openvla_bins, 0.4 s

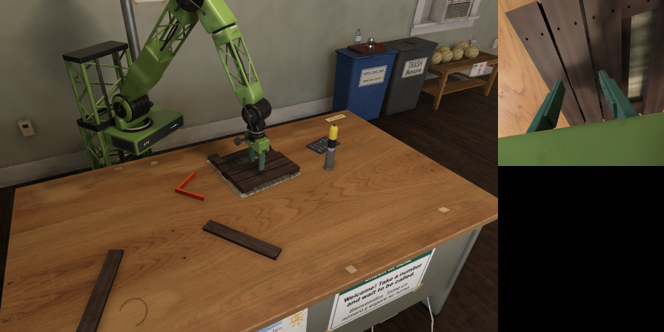R 33 -5 1446, 2 83 56, -53 -47 70, 60. Base. Camera 876, -1 -83 -56

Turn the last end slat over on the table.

128 128 128 128 128 128 147 119 115 115
